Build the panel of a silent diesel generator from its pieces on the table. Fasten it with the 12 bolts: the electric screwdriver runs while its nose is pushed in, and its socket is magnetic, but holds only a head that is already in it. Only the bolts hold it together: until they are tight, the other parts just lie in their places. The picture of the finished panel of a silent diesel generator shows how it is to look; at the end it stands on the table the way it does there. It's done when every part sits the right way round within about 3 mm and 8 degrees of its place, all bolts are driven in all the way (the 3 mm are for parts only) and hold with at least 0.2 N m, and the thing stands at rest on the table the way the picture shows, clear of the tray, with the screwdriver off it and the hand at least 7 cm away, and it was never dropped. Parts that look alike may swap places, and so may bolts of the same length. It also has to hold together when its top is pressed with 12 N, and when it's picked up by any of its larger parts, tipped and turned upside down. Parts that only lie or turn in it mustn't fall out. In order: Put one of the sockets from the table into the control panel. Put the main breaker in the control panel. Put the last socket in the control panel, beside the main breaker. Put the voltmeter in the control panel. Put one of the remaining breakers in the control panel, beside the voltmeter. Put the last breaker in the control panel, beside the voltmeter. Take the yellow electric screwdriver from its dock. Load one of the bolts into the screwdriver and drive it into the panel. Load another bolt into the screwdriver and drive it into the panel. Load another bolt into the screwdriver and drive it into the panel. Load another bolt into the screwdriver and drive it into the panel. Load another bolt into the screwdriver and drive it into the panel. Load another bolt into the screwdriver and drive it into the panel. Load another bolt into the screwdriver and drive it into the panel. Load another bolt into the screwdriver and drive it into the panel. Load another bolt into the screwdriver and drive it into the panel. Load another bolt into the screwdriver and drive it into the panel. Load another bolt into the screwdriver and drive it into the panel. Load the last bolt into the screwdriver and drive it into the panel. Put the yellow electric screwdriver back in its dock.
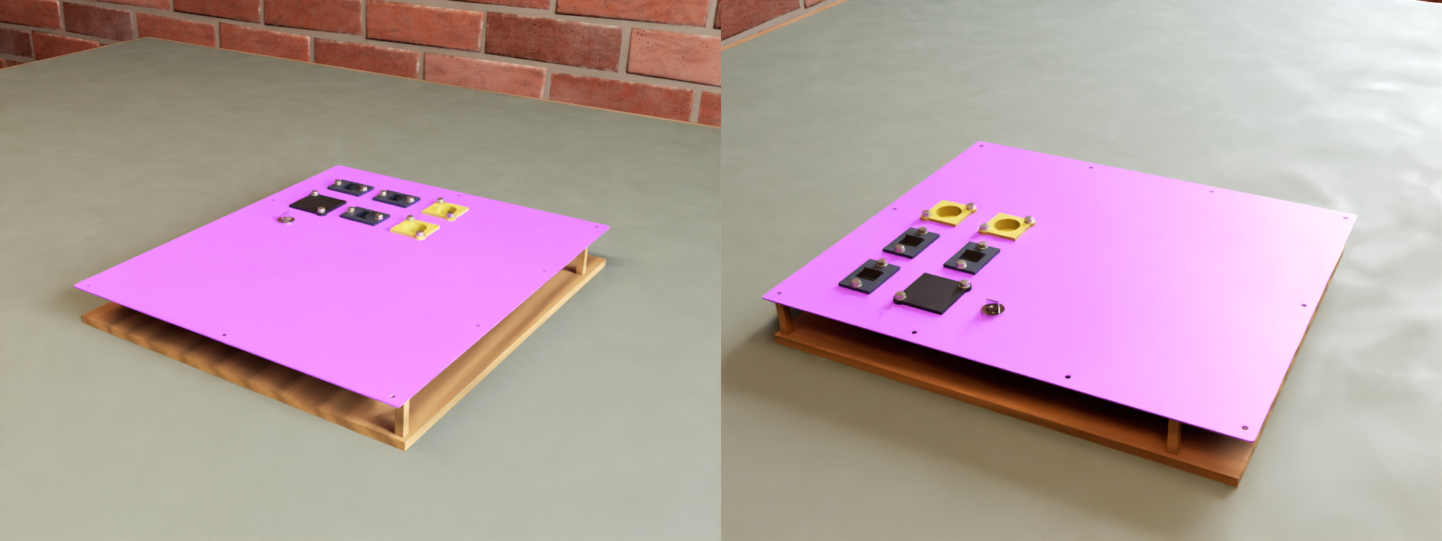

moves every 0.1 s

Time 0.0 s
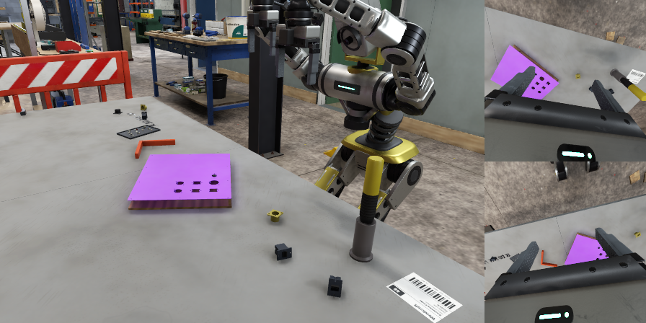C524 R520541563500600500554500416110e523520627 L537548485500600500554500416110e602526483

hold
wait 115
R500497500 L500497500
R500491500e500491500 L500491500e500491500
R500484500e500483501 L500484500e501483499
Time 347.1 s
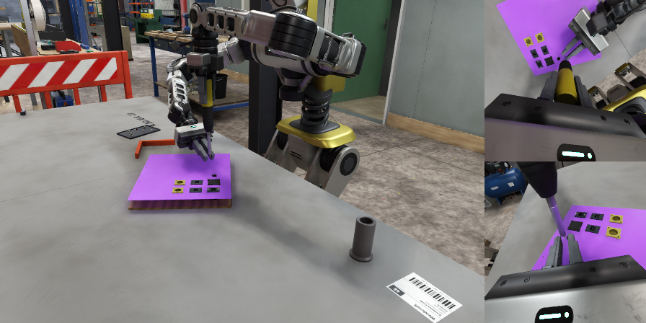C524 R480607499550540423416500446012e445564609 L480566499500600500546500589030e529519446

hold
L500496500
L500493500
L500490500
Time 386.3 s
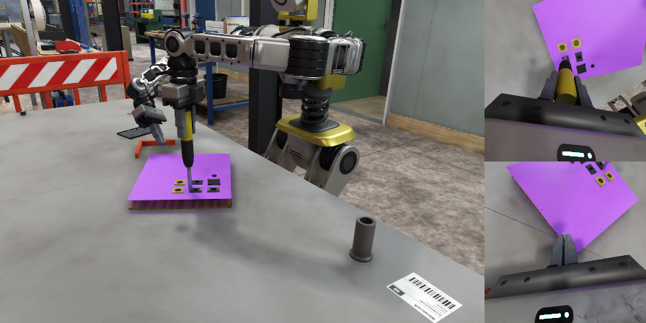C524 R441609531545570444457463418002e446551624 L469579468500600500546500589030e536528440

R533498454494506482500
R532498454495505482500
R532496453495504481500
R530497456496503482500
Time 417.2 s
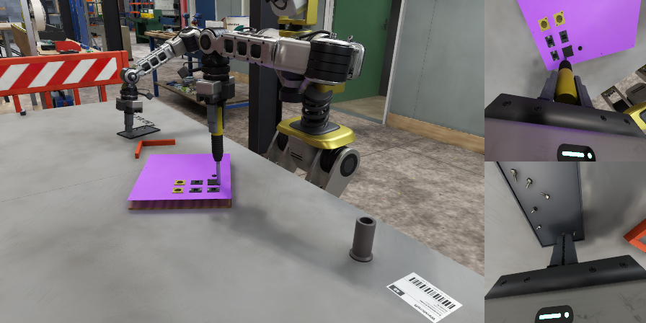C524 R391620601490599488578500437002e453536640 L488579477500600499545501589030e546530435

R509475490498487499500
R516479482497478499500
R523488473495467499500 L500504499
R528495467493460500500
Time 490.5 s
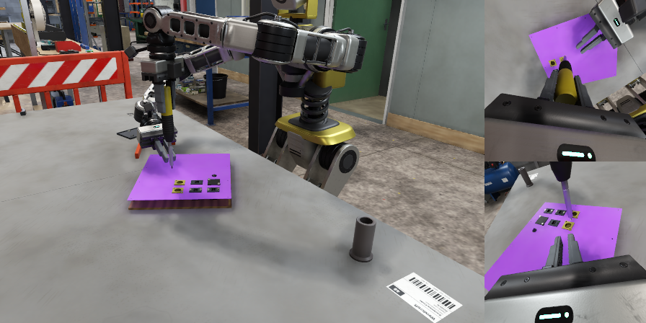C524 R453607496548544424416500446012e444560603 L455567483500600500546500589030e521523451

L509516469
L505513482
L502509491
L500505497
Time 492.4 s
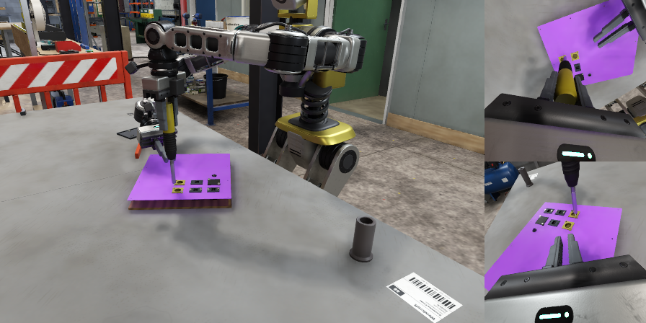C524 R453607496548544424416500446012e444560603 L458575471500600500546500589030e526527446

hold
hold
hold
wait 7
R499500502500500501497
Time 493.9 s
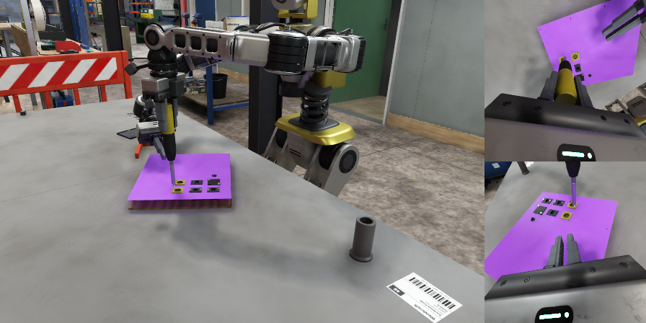C524 R449608502545550426416494446009e443556608 L458576470500600500546500589030e526527446

R475503543506498517500
R473504548508497519500 L500501500
R471503550509496519500
R470502549509496519500 L499500501
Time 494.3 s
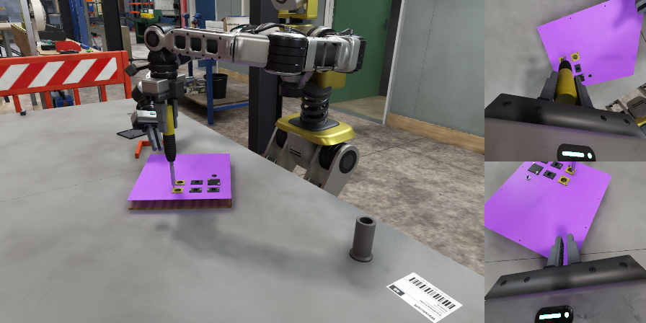C524 R436610524529570435423477440009e444546621 L458577470500600500546500589030e526527446

R470501549510496518500 L499500501
R470501549510495518500
R471502549511494518500e510484523 L501500501
R471503550511494517500 L501500500
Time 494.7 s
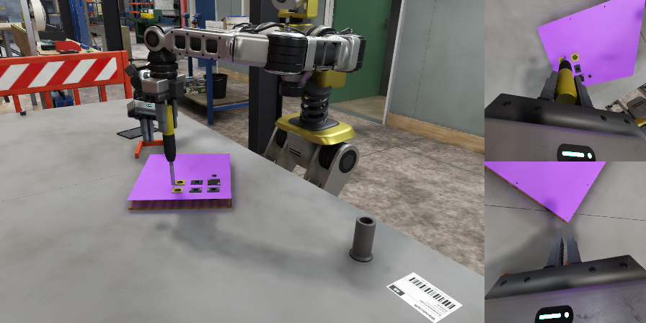C524 R424610545513585449436468431009e448540632 L458577471500600500546500589030e526527447

R471501550512494517500 L500500499
R470502550512494516500 L499500498
R470501549513493516500 L501501499
R470501549513493515500 L502501500
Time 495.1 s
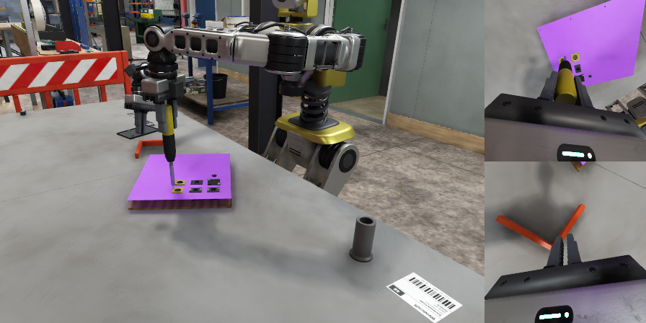C524 R412611566496594465451468419009e453536641 L458577471500600500546500589030e526527446

R471500549514493515500 L501501500
R471500548515493514500
R471500547515493514500 L499502500
R471500547515493513500
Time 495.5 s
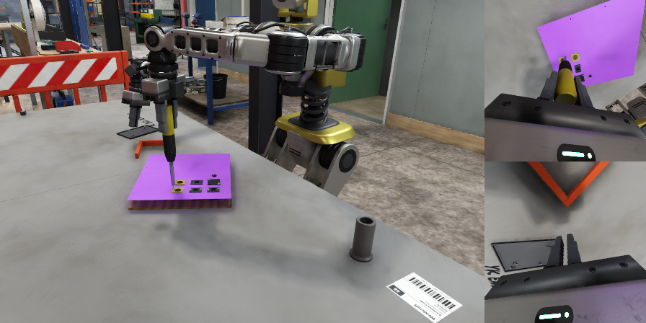C524 R401611585481596482464476410009e457535646 L458577471500600500546500589030e526527446

R471501550516493512500 L500502500
R472501550516494512500
R474503546515494511500
R478506538513495508500 L500502500
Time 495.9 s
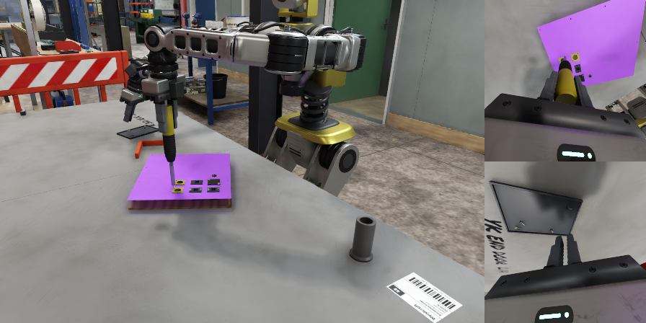C524 R388612607464593503477494403009e460536649 L458577471500600500546500589030e526527446

R485510527509497505500
R492512516506498504500
R496511507
R499508502
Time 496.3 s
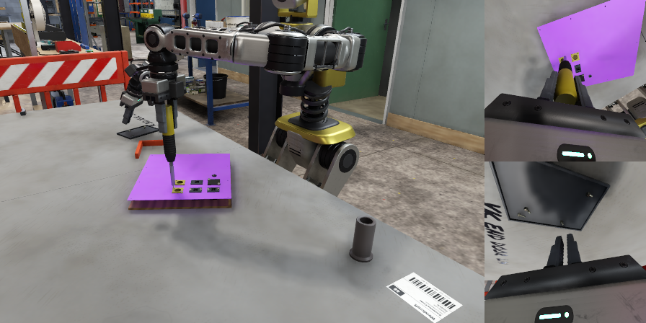C524 R385616614460591509480500402009e460537649 L458577471500600500546500589030e526527446

hold
R500501500
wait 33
L500501500
L500499500
L500497500
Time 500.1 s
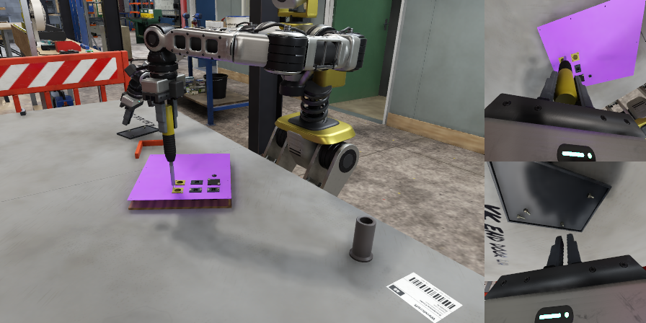C524 R385617614460591509479500402009e460537648 L458577471500600500546500589030e526527447

L500496500
L500496500
hold
L500500500
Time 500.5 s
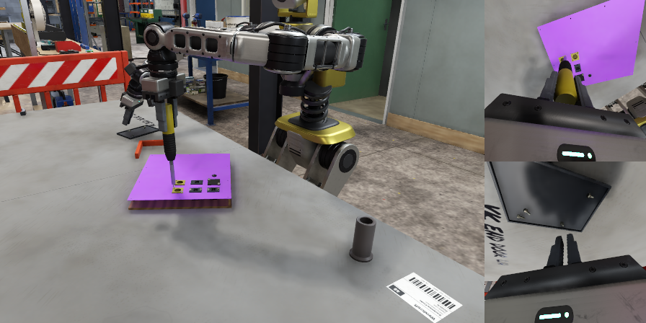C524 R385617614460591509479500402009e460537648 L458576471500600500546500589030e526527447

L500501500
hold
L501501500
hold
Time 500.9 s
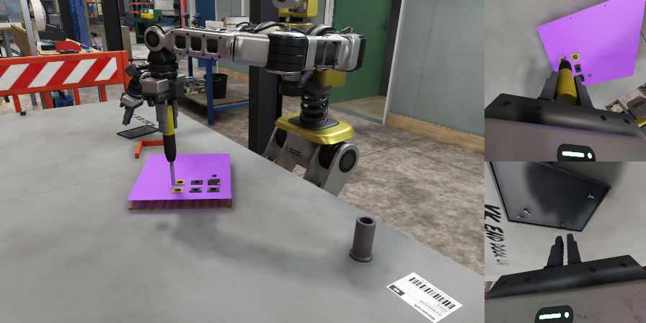C524 R385617614460591509479500402009e460537648 L458577471500600500546500589030e526527446

L499500500
hold
L500499501
L502499502
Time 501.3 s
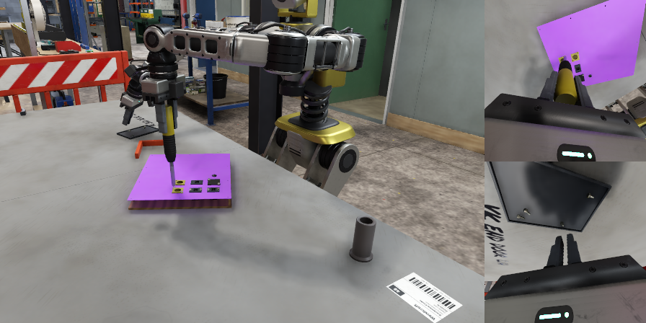C524 R385617614460591509479500402009e460537648 L458577471500600500546500589030e525527447

L501499500
L500499499
L501500499
L502500501
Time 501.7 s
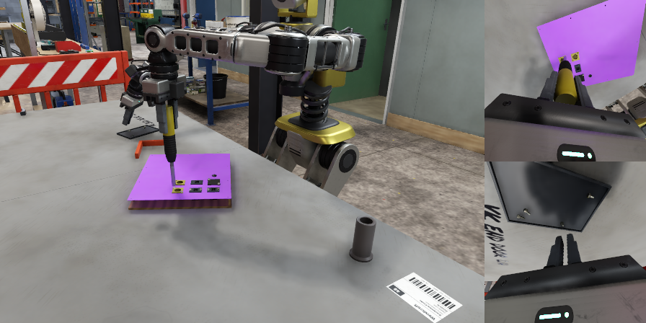C524 R385617614460591509479500402009e460537648 L458577470500600500546500589030e526527446

L500499501
L499499501
L499500500
hold
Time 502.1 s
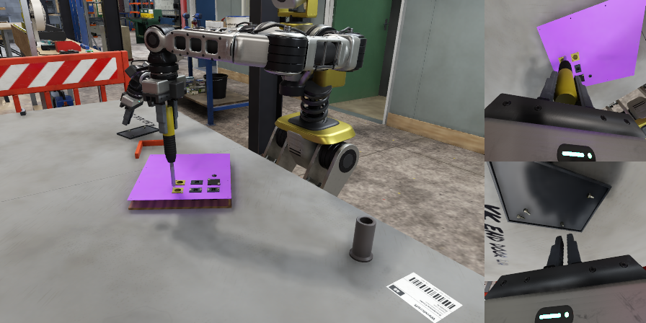C524 R385617614460591509479500402009e460537648 L458577471500600500546500589030e526527446

L500500499
hold
hold
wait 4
R501501500500500500505 L500501501
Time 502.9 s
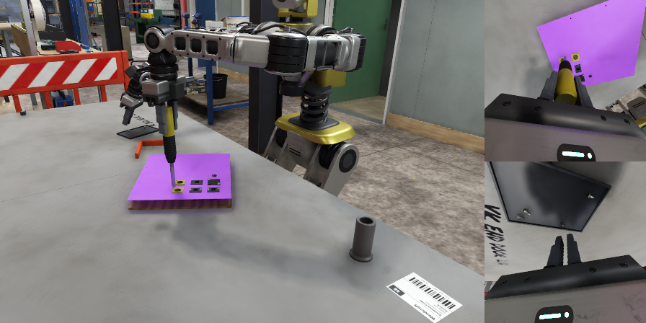C524 R385617614460591509479500402009e460537648 L458577470500600500546500589030e526527446

R502504500 L500504501
R503507500500501500500 L500505500
R504511499500501500497 L500505500
R504513498500501500500 L500506500
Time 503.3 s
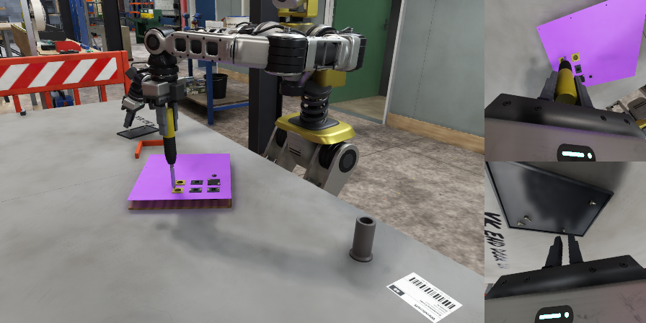C524 R386620613460591509478500402011e459537648 L458578471500600500546500589030e526528446

R504512499
R502508499 L500505500
R501505500
R500503500
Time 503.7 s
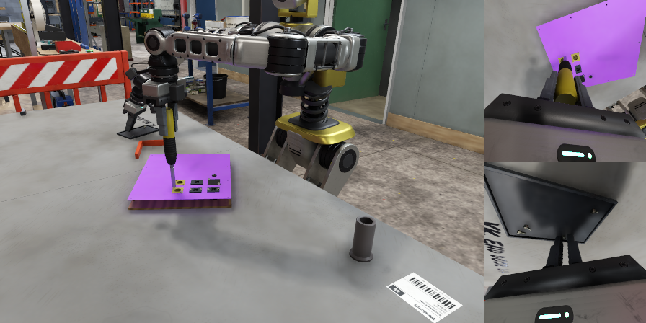C524 R387623613460591509478500402011e459538647 L458579471500600500546500589030e526528446

hold
hold
R500500500500501500489
hold
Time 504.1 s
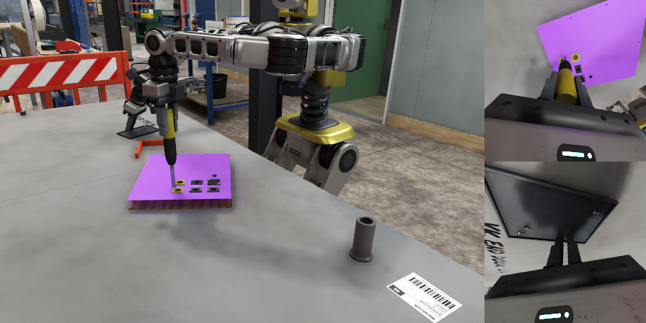C524 R387624613460591509477500403010e459538647 L458579471500600500546500589030e526528446

hold
hold
hold
hold
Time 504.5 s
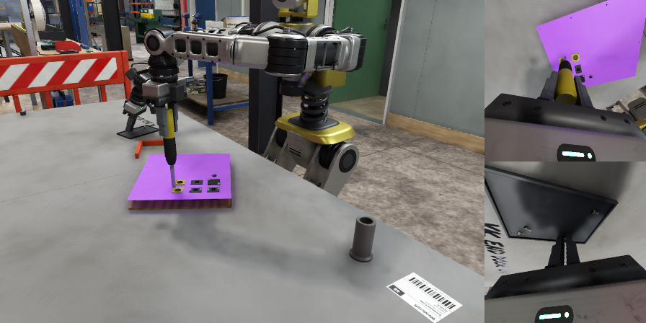C524 R387624613460591510477500403006e459538647 L458579471500600500546500589030e526528446

hold
R500498500 L500505500
R500497499
R501495496
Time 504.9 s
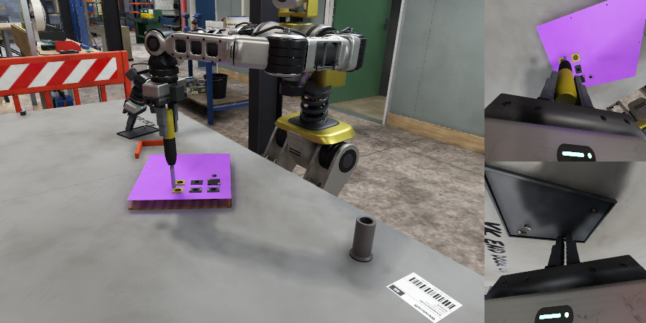C524 R387623613460591510477500403006e459538647 L458579471500600500546500589030e526528446

R503495492
R504497490
R505500489
R504504491
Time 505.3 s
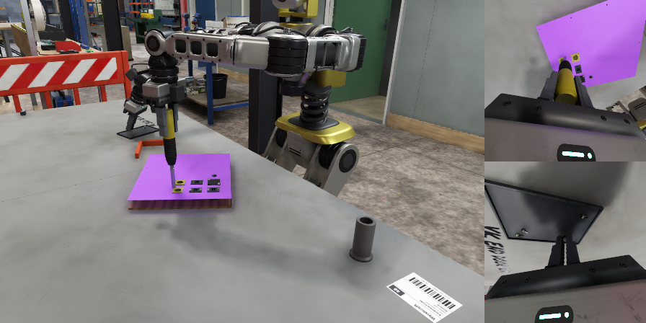C524 R389622609460591510477500403006e459538647 L458579471500600500546500589030e526528446

R502506494 L501505500
R501506497
hold
R500502500 L500504500
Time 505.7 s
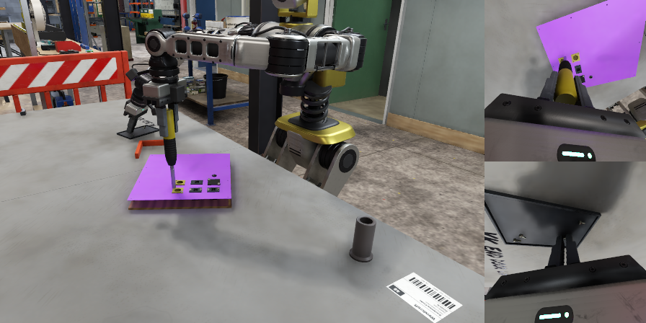C524 R390624608460591510477500403006e458539646 L458579471500600500545500589030e526528446

R500501500500500500515
R500500500500500500505
hold
L500504500
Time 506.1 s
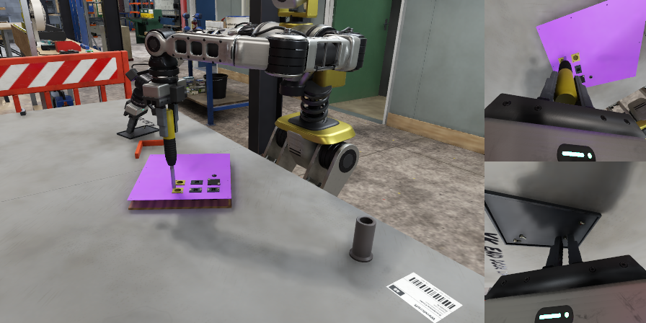C524 R390624608460591510477500403011e458539646 L458579471500600500545500589030e526528446

hold
hold
L499505500
R499499500
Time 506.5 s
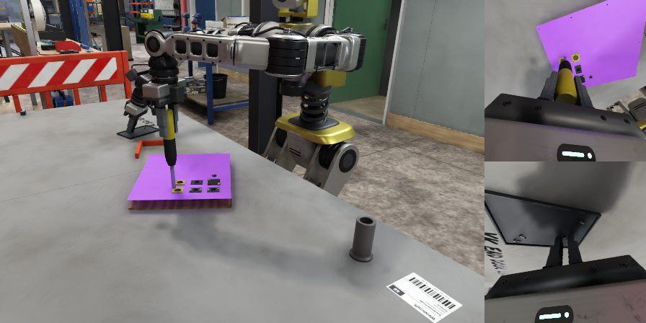C524 R390624608460591510477500403011e458539646 L458579470500600500545500589030e526528446

R499497500
R499495500 L500504500
R500495500
R500496500
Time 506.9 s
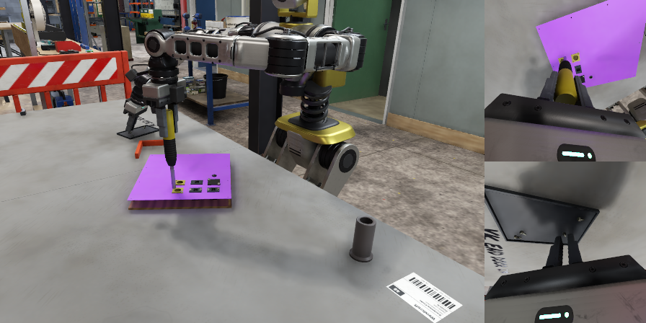C524 R390622608460591509477500403011e458538647 L458580471500600500545500589030e526528446

R500497500 L500505500
R500498500
hold
hold
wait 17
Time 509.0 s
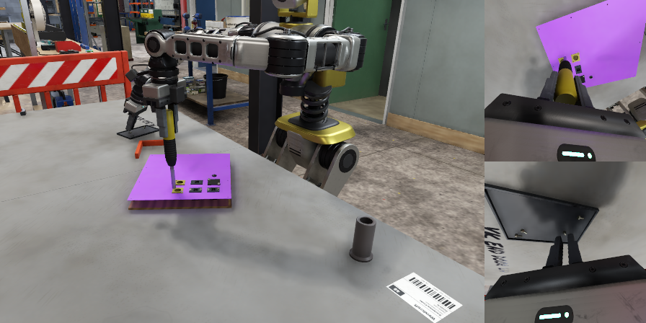C524 R390621608460591510477500403011e458538647 L458580471500600500545500589030e526528446

R499500500500500498503 L500504500
R498499500499500495500 L500501500
R496498500498500491495 L500497500
R495498501497500487500 L500494500
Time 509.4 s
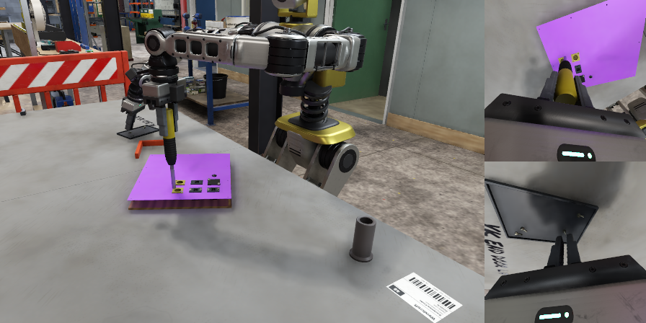C524 R389620608467594508477500403008e457538646 L458579471500600500546500589030e526528446

R495497501497499486500 L500492501
R496497501497500488500 L500489501
R498498500498500491500 L500490500
L500491500
